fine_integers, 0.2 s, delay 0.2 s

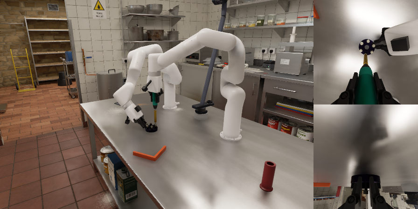R 455 -66 35, -42 54 -73, -79 -61 0, 16. L 384 -25 211, 0 0 -100, 31 -95 0, 33. Camera 1022 1076 584, -48 -82 -31, -86 51 -2
45495,-6585,3486,-23881,11705,9373,1561,38403,-2520,21058,31005,4894,16,3280

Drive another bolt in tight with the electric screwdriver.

45512,-6598,3493,-23875,11718,9359,0,38393,-2529,21136,31007,4888,16,0
